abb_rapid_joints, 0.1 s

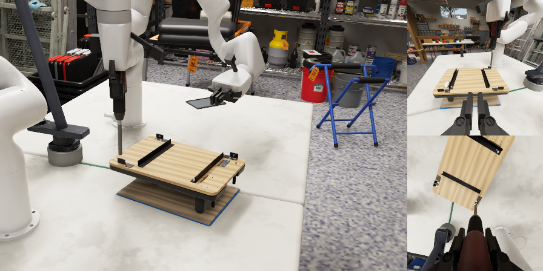R joints -9 -58 36 139 31 92 -1, 238 -121 300, 2 2 -100, 26 -97 -1, 33. L joints -1 14 -11 129 64 98 -148, 419 172 203, -26 -95 -18, -97 26 0, 8. Camera 670 -1010 610, -22 89 -40, 96 26 5
T_ROB_R: MoveAbsJ [-8.9,-58.0,36.3,138.6,30.9,91.9,-0.8], vmax, fine, tool0;
T_ROB_R: g_MoveTo 33.4;
T_ROB_L: MoveAbsJ [-0.8,14.1,-10.9,129.5,63.9,98.4,-148.5], vmax, fine, tool0;
T_ROB_L: g_MoveTo 8.0;

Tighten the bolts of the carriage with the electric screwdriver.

T_ROB_R: MoveAbsJ [-8.8,-58.1,36.8,139.2,31.3,91.3,-0.6], vmax, fine, tool0;
T_ROB_R: g_MoveTo 0.0;
T_ROB_L: MoveAbsJ [-0.8,14.2,-10.9,129.4,63.9,98.4,-148.5], vmax, fine, tool0;
T_ROB_L: g_MoveTo 9.0;
